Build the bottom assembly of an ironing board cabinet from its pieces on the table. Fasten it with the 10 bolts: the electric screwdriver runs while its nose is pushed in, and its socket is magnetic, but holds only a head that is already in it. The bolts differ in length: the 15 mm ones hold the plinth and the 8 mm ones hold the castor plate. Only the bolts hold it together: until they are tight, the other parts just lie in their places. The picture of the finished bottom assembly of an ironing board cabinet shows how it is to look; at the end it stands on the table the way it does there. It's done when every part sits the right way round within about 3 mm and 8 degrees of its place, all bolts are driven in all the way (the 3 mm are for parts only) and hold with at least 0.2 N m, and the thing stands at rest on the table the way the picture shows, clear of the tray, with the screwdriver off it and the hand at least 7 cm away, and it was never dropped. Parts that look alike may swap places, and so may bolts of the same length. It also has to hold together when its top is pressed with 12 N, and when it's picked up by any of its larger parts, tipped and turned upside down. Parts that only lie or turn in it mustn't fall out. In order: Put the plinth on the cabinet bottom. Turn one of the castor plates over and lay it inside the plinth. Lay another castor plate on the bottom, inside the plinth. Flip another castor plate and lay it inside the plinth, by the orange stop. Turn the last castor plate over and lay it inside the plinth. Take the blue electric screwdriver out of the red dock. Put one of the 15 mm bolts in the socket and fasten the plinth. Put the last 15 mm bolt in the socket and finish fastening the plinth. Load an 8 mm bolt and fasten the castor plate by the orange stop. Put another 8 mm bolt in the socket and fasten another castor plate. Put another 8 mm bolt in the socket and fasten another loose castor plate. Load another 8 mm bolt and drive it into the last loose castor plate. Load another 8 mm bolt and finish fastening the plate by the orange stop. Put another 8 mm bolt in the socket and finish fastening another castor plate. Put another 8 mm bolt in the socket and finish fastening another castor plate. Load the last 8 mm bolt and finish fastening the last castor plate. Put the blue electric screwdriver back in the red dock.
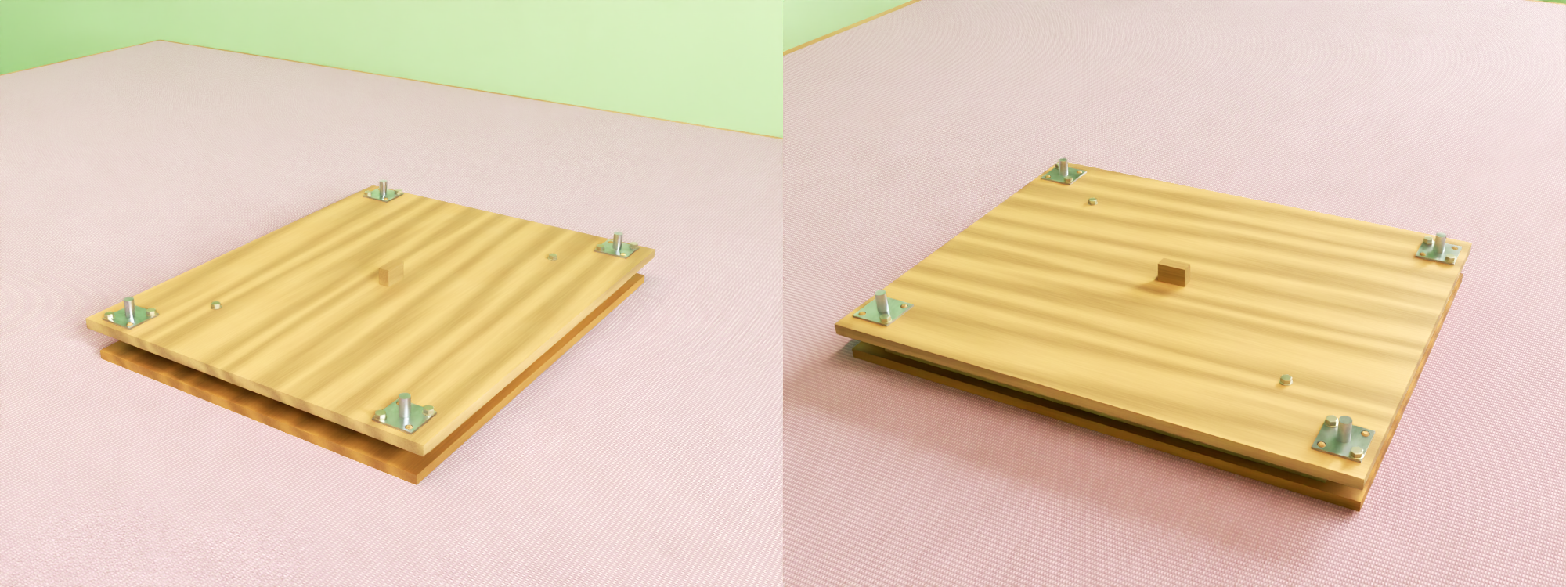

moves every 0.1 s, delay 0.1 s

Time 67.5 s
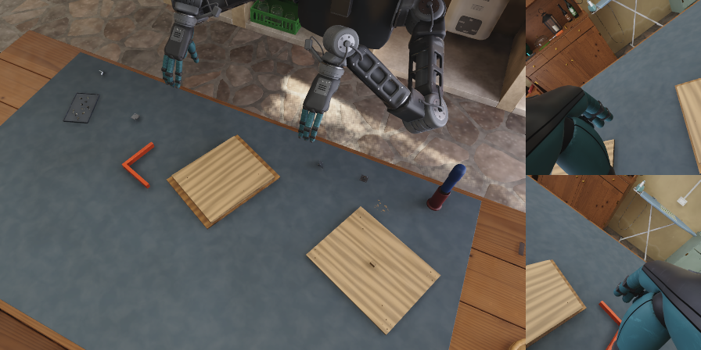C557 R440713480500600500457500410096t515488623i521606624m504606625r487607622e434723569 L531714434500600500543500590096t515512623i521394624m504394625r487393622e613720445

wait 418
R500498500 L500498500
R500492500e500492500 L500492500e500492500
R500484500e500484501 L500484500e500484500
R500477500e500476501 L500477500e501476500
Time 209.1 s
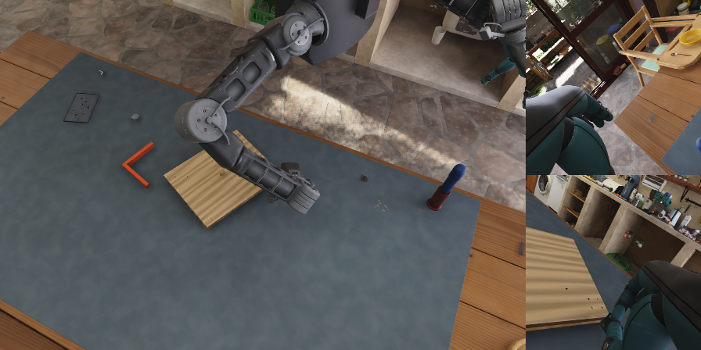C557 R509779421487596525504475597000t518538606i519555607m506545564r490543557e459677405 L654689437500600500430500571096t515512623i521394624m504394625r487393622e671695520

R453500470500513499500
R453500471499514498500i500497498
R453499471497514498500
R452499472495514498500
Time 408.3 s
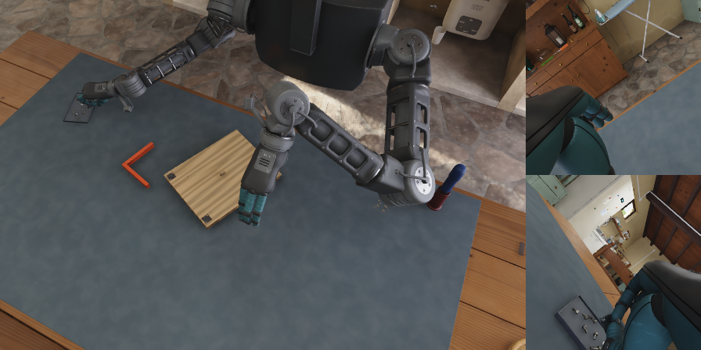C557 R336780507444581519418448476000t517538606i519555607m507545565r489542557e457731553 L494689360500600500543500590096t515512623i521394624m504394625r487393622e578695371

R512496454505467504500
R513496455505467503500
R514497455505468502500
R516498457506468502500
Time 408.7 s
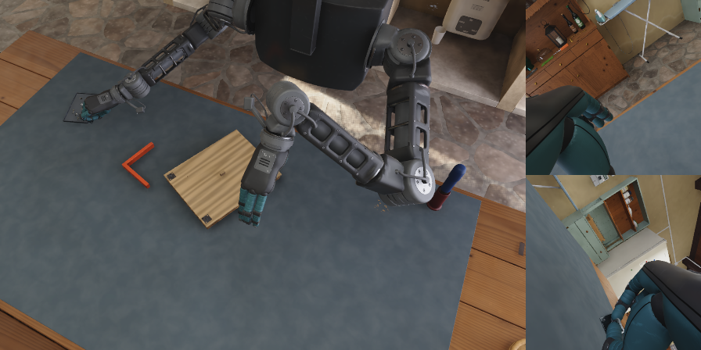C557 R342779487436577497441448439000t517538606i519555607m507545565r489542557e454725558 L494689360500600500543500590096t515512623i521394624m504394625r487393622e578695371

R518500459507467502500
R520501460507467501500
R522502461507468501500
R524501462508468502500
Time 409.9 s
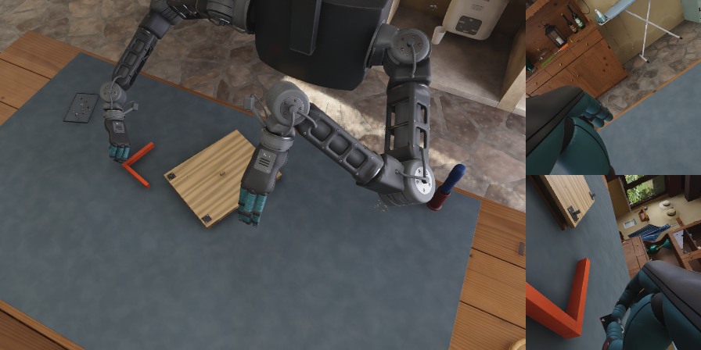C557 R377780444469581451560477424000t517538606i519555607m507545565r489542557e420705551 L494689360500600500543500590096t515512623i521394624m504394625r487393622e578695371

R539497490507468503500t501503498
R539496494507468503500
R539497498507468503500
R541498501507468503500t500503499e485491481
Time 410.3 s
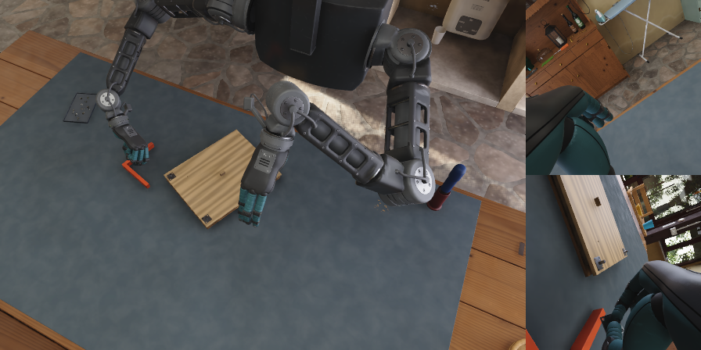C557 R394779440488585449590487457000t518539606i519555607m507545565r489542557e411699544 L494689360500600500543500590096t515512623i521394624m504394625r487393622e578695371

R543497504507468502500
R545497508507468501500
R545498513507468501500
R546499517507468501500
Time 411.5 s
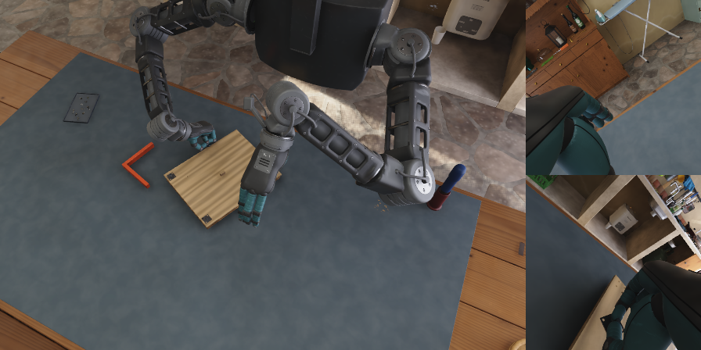C557 R452779462523597492564491577000t517539606i519555607m507545565r489542557e407708527 L494689360500600500543500590096t515512623i521394624m504394625r487393622e578695371

R548503527503471511500
R545503527502473512500e512525476
R540502524500477512500e507518473
R530501519499483510500e505513475
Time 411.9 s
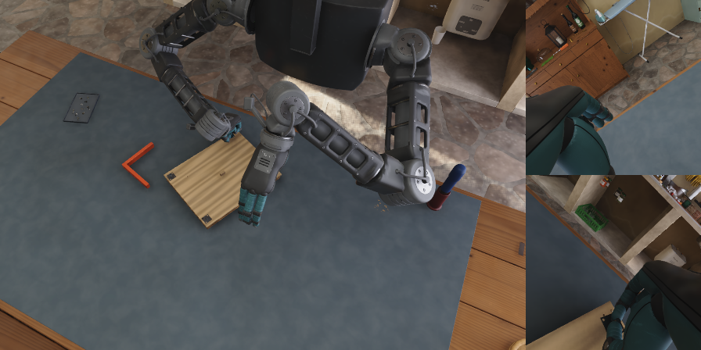C557 R471780473508600502529496595000t517539606i519555607m507545565r489542557e412720519 L494690360500600500543500590096t515512623i521394624m504394625r487393622e578695371

R520500513499489506500
R511500508500494503500e503506489
hold
R501499500
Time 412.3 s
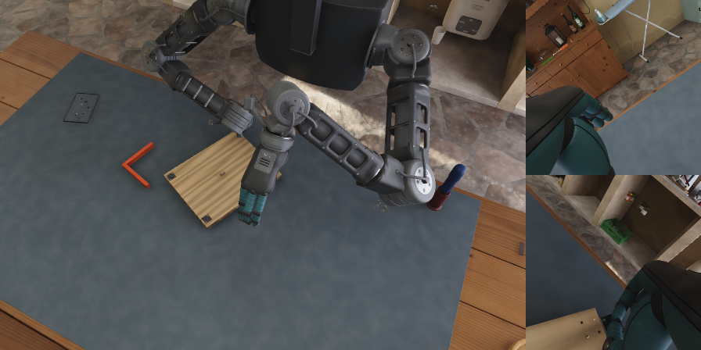C557 R478781478499600501515499599000t517539606i519555607m507545565r489542557e414724511 L494690360500600500543500590096t515512623i521394624m504394625r487393622e578695371

hold
hold
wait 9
R499501500
R494506501e494493499
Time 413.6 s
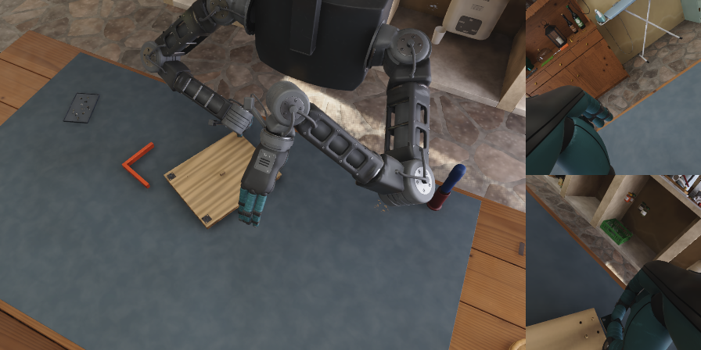C557 R478780478500600501516499599000t517539606i519555607m507545565r489542557e414724510 L494689360500600500543500590096t515512623i521394624m504394625r487393622e578695371

R490510501500501500500e490488498
R488511501500502500500
R491511500
R496510500
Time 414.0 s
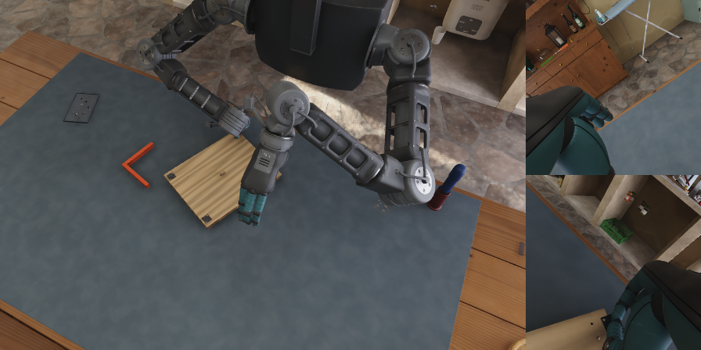C557 R475784478499600502517499599000t517539606i519555607m507545565r489542557e411721510 L494689360500600500543500590096t515512623i521394624m504394625r487393622e578695371

R499508500
R500504500
hold
hold
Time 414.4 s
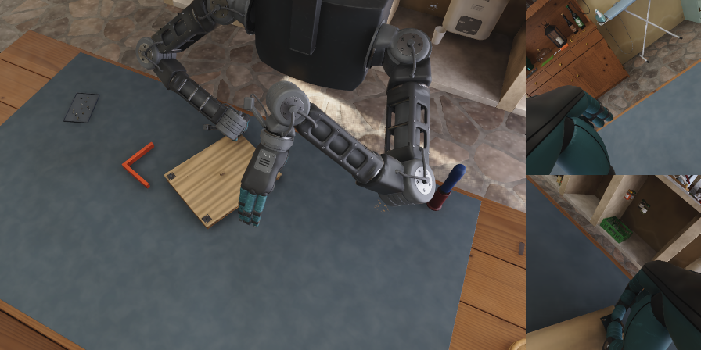C557 R474787478500600502517499598000t517539606i519555607m507545565r489542557e411721511 L494689360500600500543500590096t515512623i521394624m504394625r487393622e578695371

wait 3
R501502501
R501503501
R501503501
R500500500
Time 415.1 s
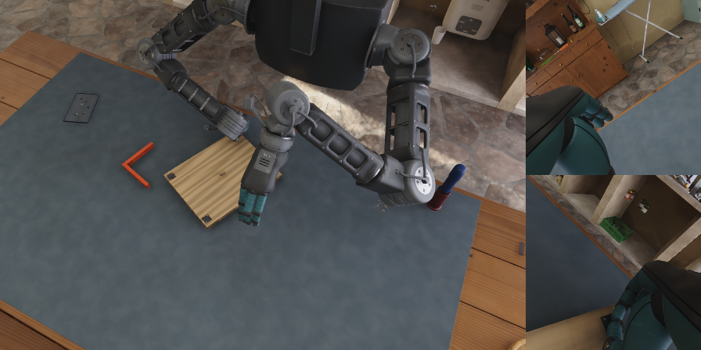C557 R474787478500600501517499598000t517539606i519555606m507545565r489542557e411721511 L494689360500600500543500590096t515512623i521394624m504394625r487393622e578695371

hold
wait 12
R500500501
hold
hold
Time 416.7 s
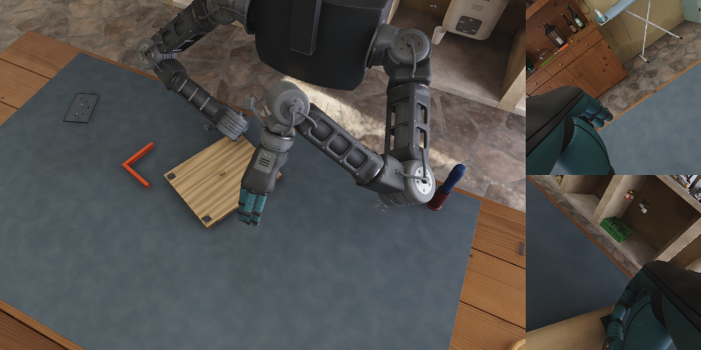C557 R474787478500600501517499598000t517539606i519555606m507545565r489542557e411721511 L494689360500600500543500590096t515512623i521394624m504394625r487393622e578695371

R500501501
hold
Ri500498499
hold
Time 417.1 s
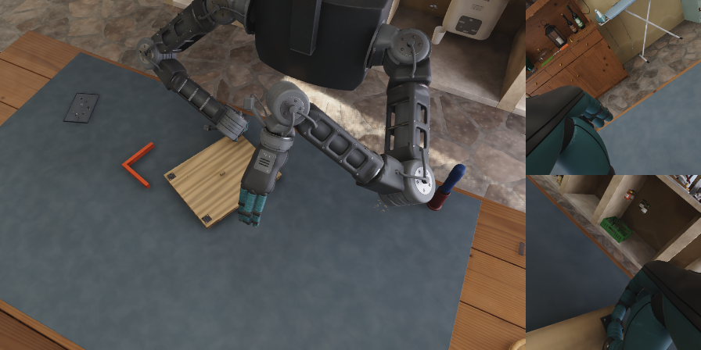C557 R474787478500600502517499598000t517539606i519555607m507545565r489542557e411721511 L494689360500600500543500590096t515512623i521394624m504394625r487393622e578695371

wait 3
Ri500498500
Rt500501500i500499500
Rt500499500i500501500
Rt500498500i500502500
hold
hold
Rt500494500i499505500
Rt500493501i499506501m500499504r500499504
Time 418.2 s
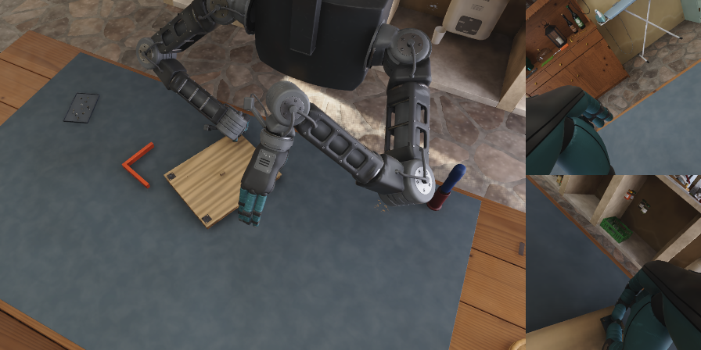C557 R474787478500600502517498598000t517537606i519557607m507545565r489542557e411721511 L494689360500600500543500590096t515512623i521394624m504394625r487393622e578695371

Rt500493501i499507501m500499507r500499505
Rt500495502i499504501m500499507r500499506
R500500499m500500505r501499505
R500496500
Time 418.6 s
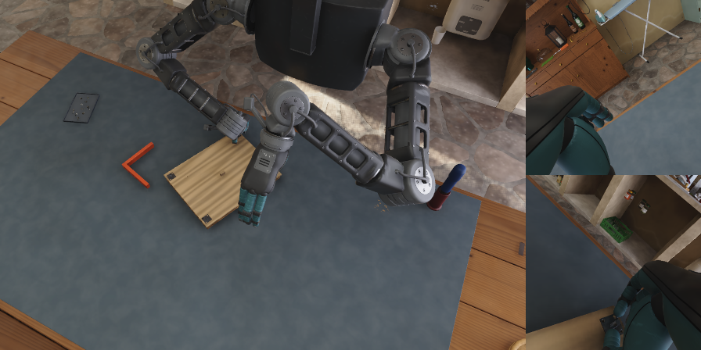C557 R474787478500600502517498598008t517530606i518564607m507543572r489541563e411721511 L494689360500600500543500590096t515512623i521394624m504394625r487393622e578695371

R501491500t500501500i500499500
R504488500t501505498i501495498m500500499r500500499
R507488499499500500500t501508497i501493497m500500497r500500497
R508490499t500500501i500501500m499500501r500500501
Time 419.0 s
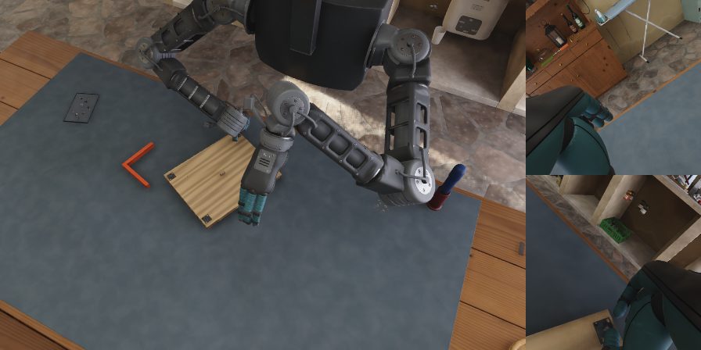C557 R475784478500600501517499598005t518532606i518561607m507543573r490540565e411720511 L494689360500600500543500590096t515512623i521394624m504394625r487393622e578695371

R506492500499500499500t499497501
R503496500m500500502
Rt500499500m500500501
R501500500
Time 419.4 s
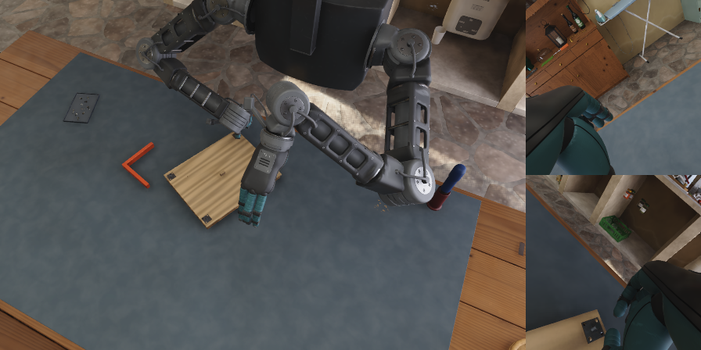C557 R477781478500600500517500598007t517531606i518563607m506543574r490540566e411721510 L494689360500600500543500590096t515512623i521394624m504394625r487393622e578695371

hold
hold
hold
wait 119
R496500498501504499500
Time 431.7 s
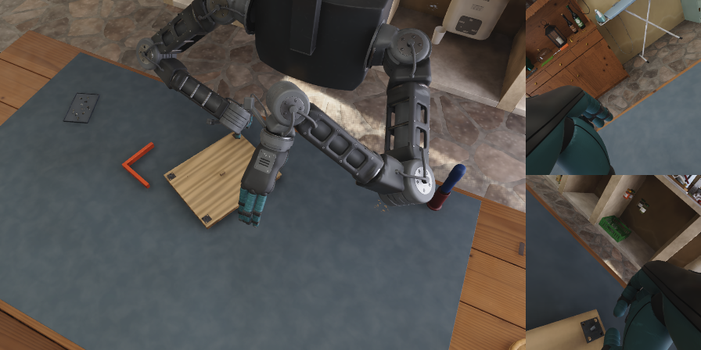C557 R477781478501600500517500598007t517531606i518563607m506543574r490540566e411721510 L494689360500600500543500590096t515512623i521394624m504394625r487393622e578695371

R490499495503513495500
R483498491504523493500
R478497489504529492500
R477497487503532491500
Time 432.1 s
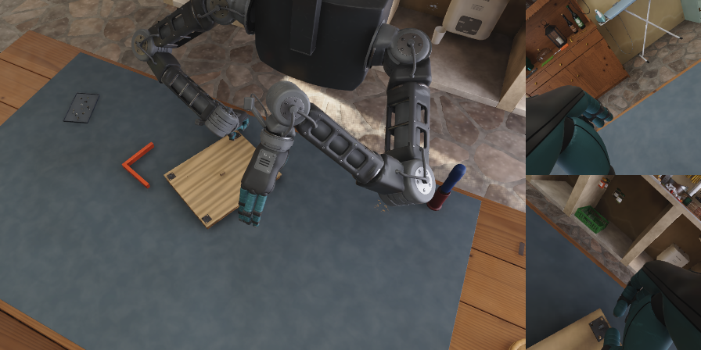C557 R473781476508600503539494592007t517531606i518563607m506543574r490540566e408716514 L494689360500600500543500590096t515512623i521394624m504394625r487393622e578695371

R476498487502533492500
R476498487502533493500
R476497487502533494500
R476496487502533495500
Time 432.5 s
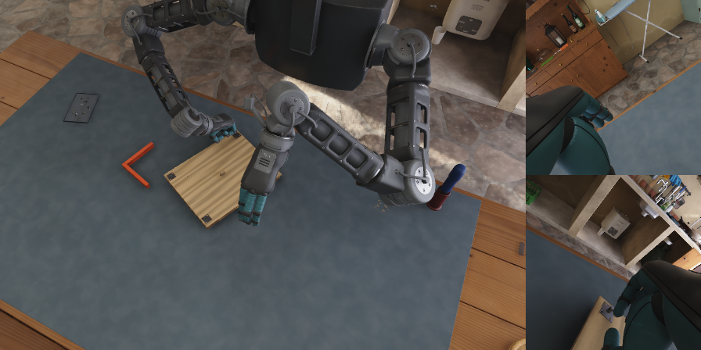C557 R463779470520598501575484564007t517531606i518563607m506543574r490540566e403703523 L494689360500600500543500590096t515512623i521394624m504394625r487393622e578695371

R475496488502533495500
R474495488502533496500
R473494487502534497500
R473493486503534497500
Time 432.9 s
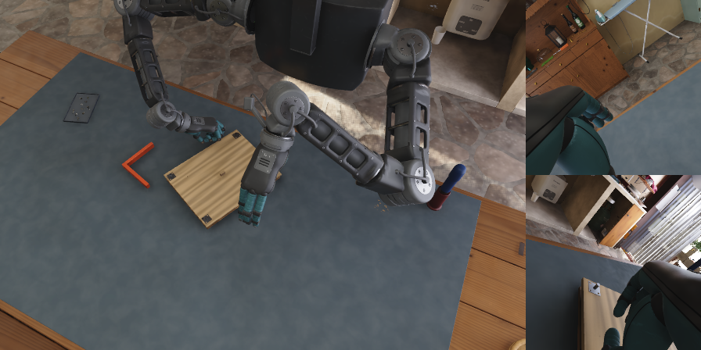C557 R453777465524597493595478521007t517531606i518563607m506543574r490540566e400689530 L494689360500600500543500590096t515512623i521394624m504394625r487393622e578695371

R473493486503533498500
R474493486504533499500
R475493488505533499500
R475493488506533500500
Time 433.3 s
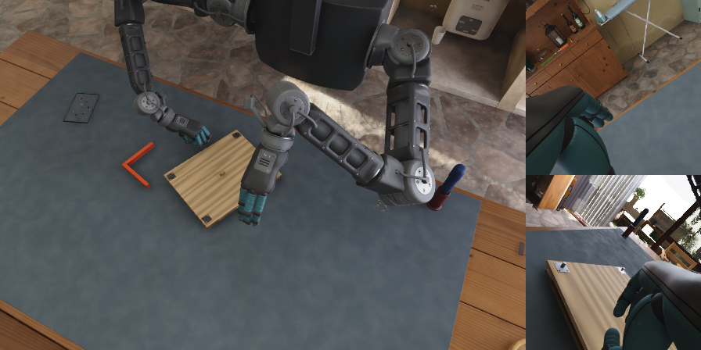C557 R442774459522597488593476473007t517531606i518563607m506543574r490540566e399675533 L494689360500600500543500590096t515512623i521394624m504394625r487393622e578695371

R476492489506533500500
R478491490507533500500
R479491492507533500500
R479491492507533500500
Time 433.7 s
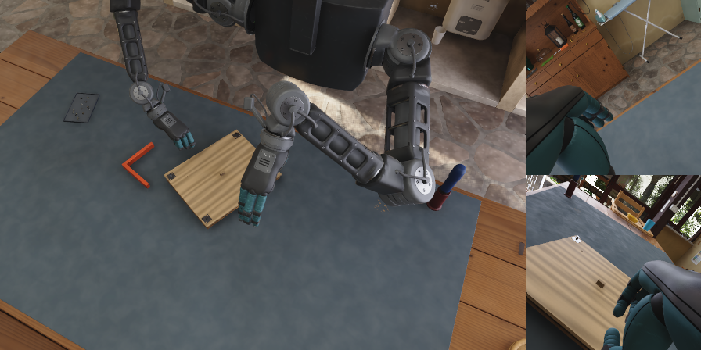C557 R432771454516598489570481431007t517531606i518563607m506543574r490540566e399663533 L494689360500600500543500590096t515512623i521394624m504394625r487393622e578695371

R479491493507533500500
R479491493507533500500
R479490494507533500500
R479489494506533500500
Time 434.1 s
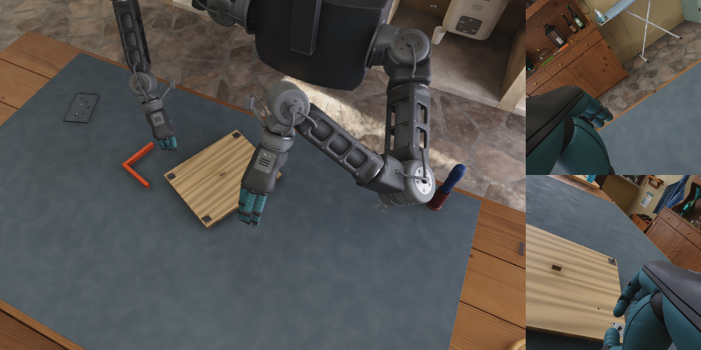C557 R423767452512599493530490405007t517531606i518563607m506543574r490540566e401655534 L494689360500600500543500590096t515512623i521394624m504394625r487393622e578695371

R478487494505533502500
R477485494504533503500e504485499
R476484494504532504500
R478485495504528505500
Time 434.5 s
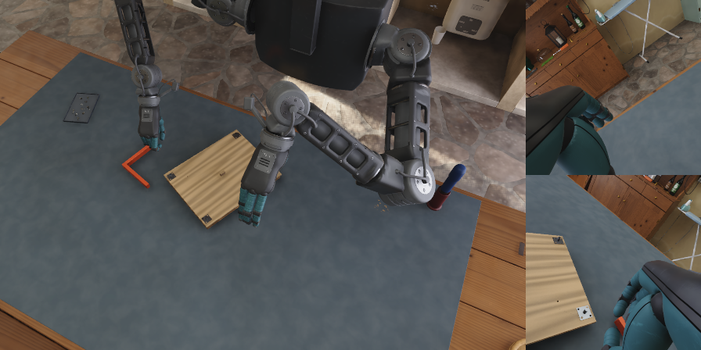C557 R413762450507600496482497402007t517531606i518563607m506543574r490540566e402648535 L494689360500600500543500590096t515512623i521394624m504394625r487393622e578695371

R483488496504521505500
R490493498503513503500
R495497499501506502500
hold
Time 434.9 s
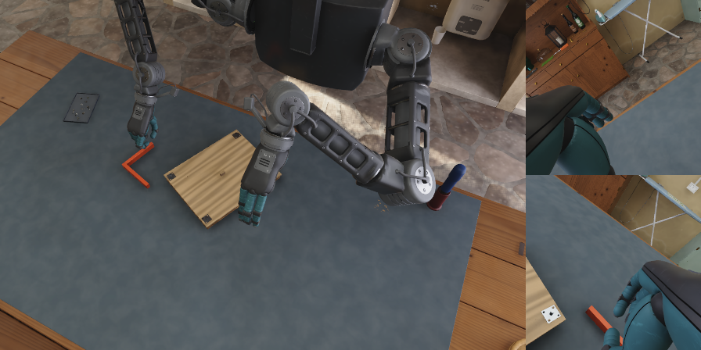C557 R407758448502600500457501410007t517531606i518563607m506543574r490540566e403644533 L494689360500600500543500590096t515512623i521394624m504394625r487393622e578695371

hold
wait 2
R501504500 L500504500
R500511500e500510499 L500511500e500511500
R500519500e501518499 L500519500e499520500
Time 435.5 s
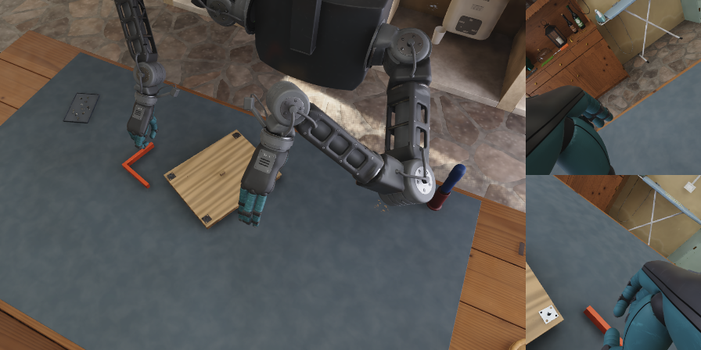C557 R407758448501600500456500410007t517531606i518563607m506543574r490540566e402645533 L494690360500600500543500590096t515512623i521394624m504394625r487393622e578695371

R500525500e502524499 L500525500e498527499
R500527500e501527500 L500527500e499528499
R500529500e501528500 L500529500e500529499
R500526500e502525500 L500526500e499526498
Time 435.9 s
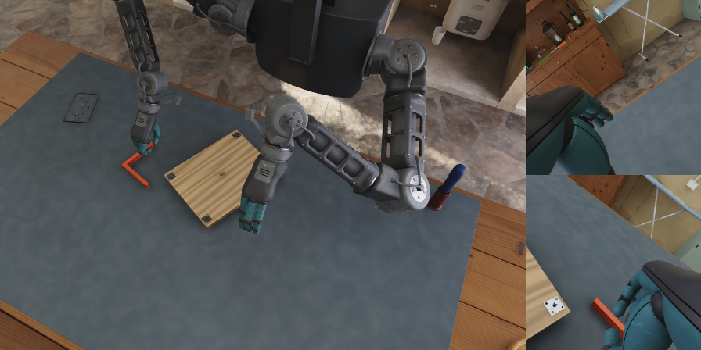C557 R407768448501600500456500410007t517531606i518563607m506543574r490540566e402654532 L494700360500600500543500590096t515512623i521394624m504394625r487393622e578705371

R500520500e503519500 L500520500e499521498
R500511500 L500511500
hold
hold
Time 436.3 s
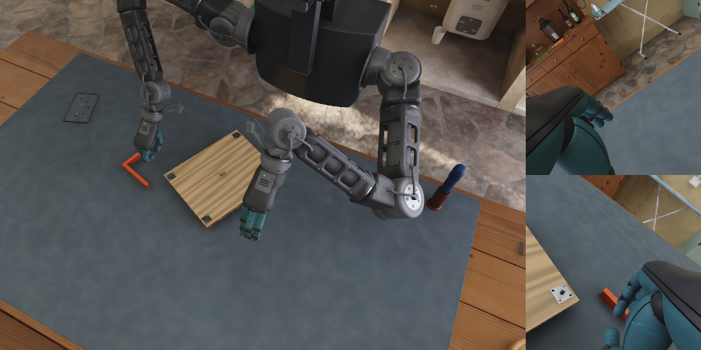C557 R407776448501600500456500410007t517531606i518563607m506543574r490540566e402663532 L494708360500600500543500590096t515512623i521394624m504394625r487393622e578713371

hold
hold
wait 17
Lt503498501i500501500
Lt528481502i500507500m500503499r500502500
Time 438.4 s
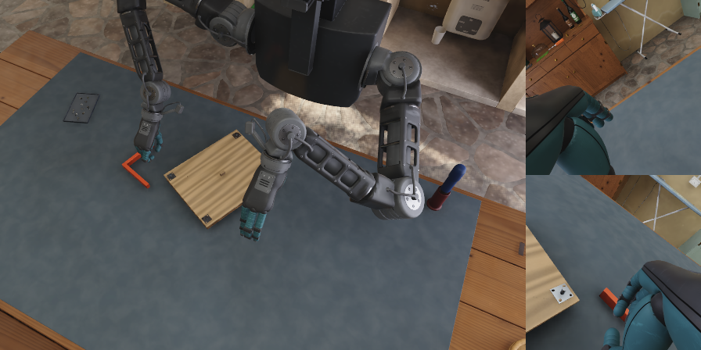C557 R407776448501600500456500410007t517531606i518563607m506543574r490540566e402663532 L494708360500600500543500590096t515512623i521394624m504394625r487393622e578713371

Lt553450492i501521495m500509496r500509499
Lt552422472i502521485m501515492r499520493
Lt521416457i502517482m501517488r499523486
Lt498443467i501504489r500516486
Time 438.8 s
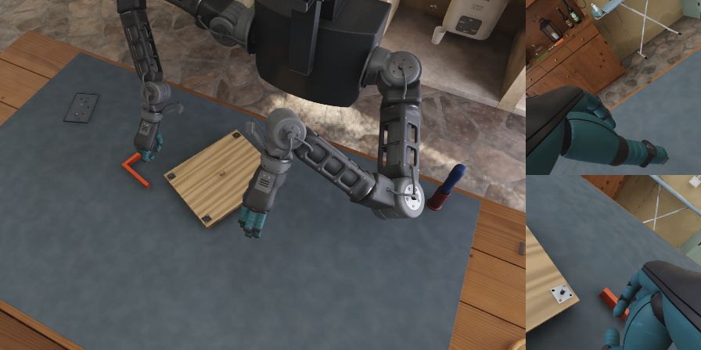C557 R407776448501600500456500410007t517531606i518563607m506543574r490540566e402663532 L494708360500600500543500590040t569465615i522416618m504404621r487405620e578713371

Lt489472482i500498496m500505495r500507492
Lt493489492i500498497m500501498
Lt495495497
hold
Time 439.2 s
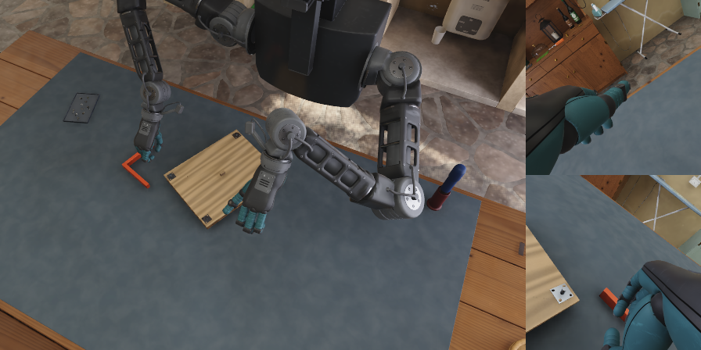C557 R407776448501600500456500410007t517531606i518563607m506543574r490540566e402663532 L494708360500600500543500590000t567407581i523419606m505416611r487421606e578713371

B492500509
B477500524
B460501540
B451502548
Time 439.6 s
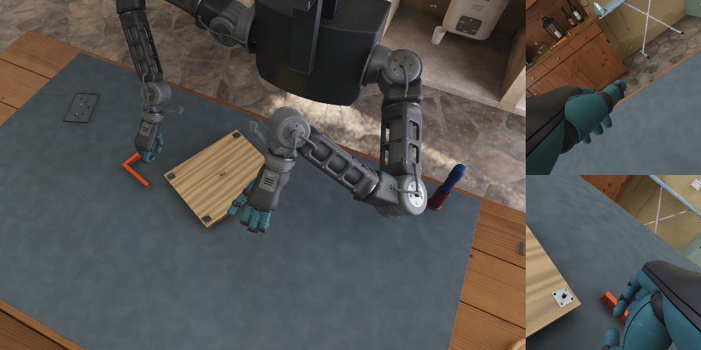C557 R409776447500600499459500409007t517531606i518563607m506543574r490540566e402663532 L499708361500600500541500591000t564405580i523420605m505416611r487422606e583713376

B450503549
B459503541
B475503526
hold
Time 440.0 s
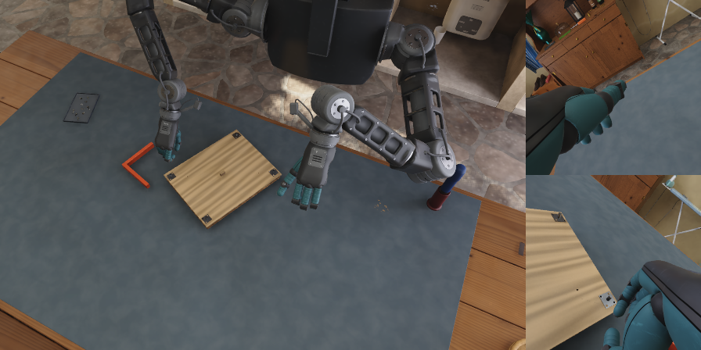C557 R425777450501600500471500404007t517531606i518563607m506543574r490540566e406663531 L525708376500600500528500596000t564404580i523420605m505416611r487422606e606713401

hold
hold
hold
R501501502
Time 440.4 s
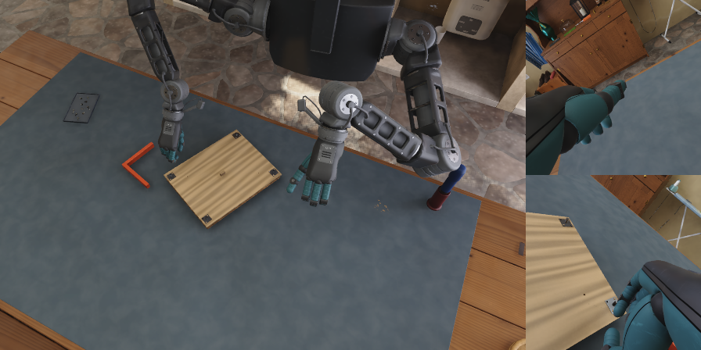C557 R426776448501600500473500404007t517531606i518563607m506543574r490540566e407663531 L528708377500600500527500596000t564404580i523420605m505416611r487422606e609713403

hold
hold
hold
hold
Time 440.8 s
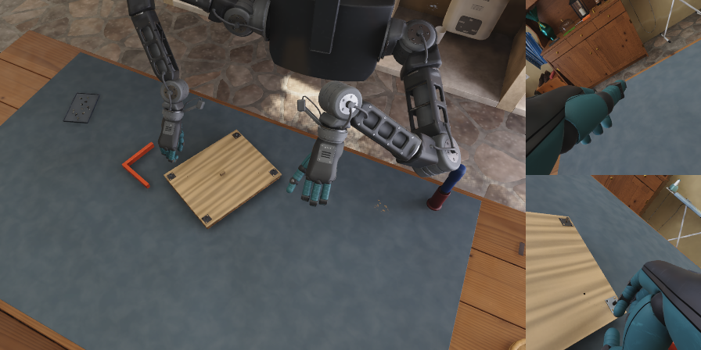C557 R426776449501600500473500404007t517531606i518563607m506543574r490540566e407663531 L528708377500600500527500596000t564404580i523420605m505416611r487422606e608713403

hold
hold
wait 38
L500501500501500500500
L501503499502501501500
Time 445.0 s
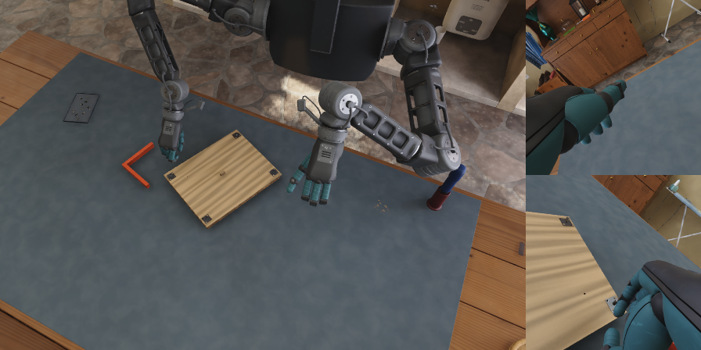C557 R426776449501600500473500404007t517531606i518563607m506543574r490540566e407663531 L528708377500600500527500596000t564404580i523420605m505416611r487422606e609713403

L503506499504501502500
L505509499506502503500
L506511499508503503500
L508513498510503504500
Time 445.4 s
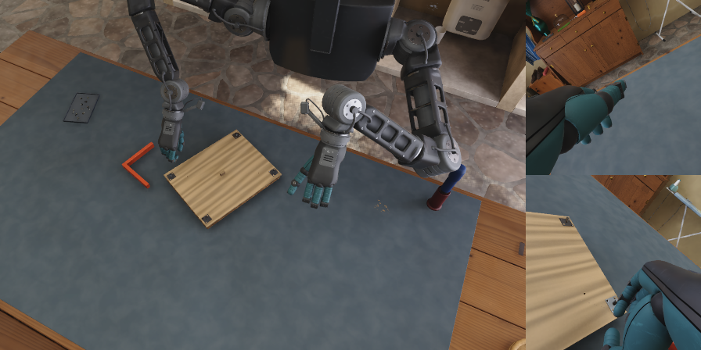C557 R426776449501600500473500404007t517531606i518563607m506543574r490540566e407663531 L529711377498600506528495596000t564404580i523420605m505416611r487422606e610715404

L510516497511503506500
L512518497512503507500e512521512
L514519498514504509500
L516520498515504510500
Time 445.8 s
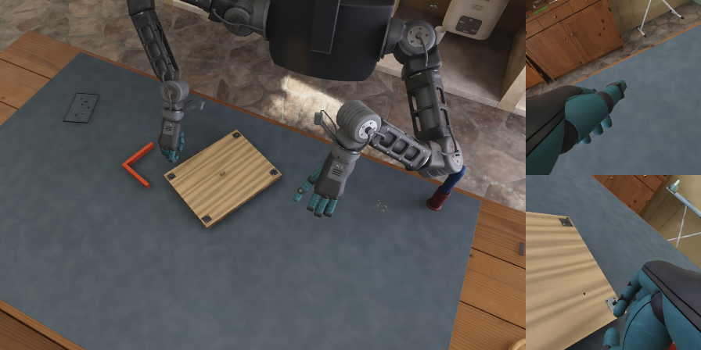C557 R426776449501600500473500404007t517531606i518563607m506543574r490540566e407663531 L533717377491597521534483593000t564404580i523420605m505416611r487422606e615722408

L520520498515503512500
L523520498515503513500
L526520498515502515500
L529519498515501517500
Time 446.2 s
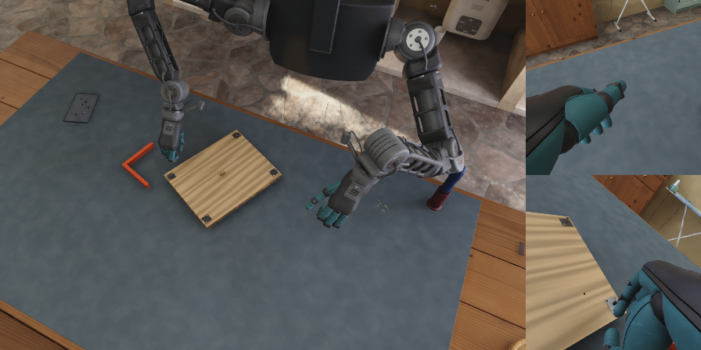C557 R426776449501600500473500404007t517531606i518563607m506543574r490540566e407663531 L540725377477588542542470585000t564404580i523420605m505416611r487422606e623731415

L500500500500500500500
hold
hold
hold
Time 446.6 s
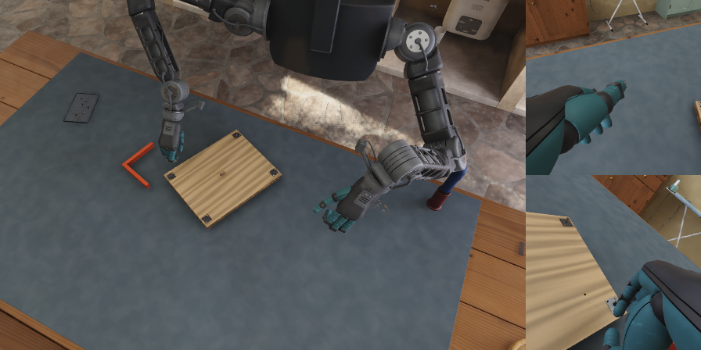C557 R426776449501600500473500404007t517531606i518563607m506543574r490540566e406663531 L543726376473584546545468584000t564404580i523420605m505416611r487422606e625733417

hold
hold
L498501502
hold
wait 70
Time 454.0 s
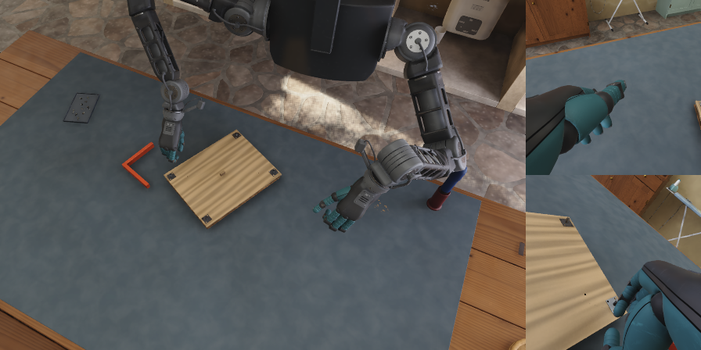C557 R426776449501600500473500404007t517531606i518563607m506543574r490540566e407663531 L543726376473585546544468584000t564404580i523420605m505416611r487422606e625733417

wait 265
R499499501 L499500501
R499494501 L499496501e500495501
R499487501 L499489501e500488501
R499480500 L499481500e501480501
R501476499e499476500 L500476500e501475500
